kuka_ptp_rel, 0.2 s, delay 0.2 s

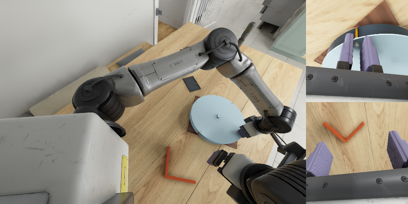R joints 92 13 -74 120 90 -99 67, 362 38 274, 13 11 -98, 64 -77 0, 94. L joints 97 27 -121 79 -77 64 149, 608 181 67, -1 0 -100, -98 -20 1, 15. Torso joints 488. Base. Camera 165 66 620, 4 49 -87, 100 -8 0

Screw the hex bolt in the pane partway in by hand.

L: PTP_REL {A1 0.16, A2 -0.14, A3 -0.29, A4 0.25, A5 -0.34, A6 0.13, A7 0.47}
L: GRIP(0.5)
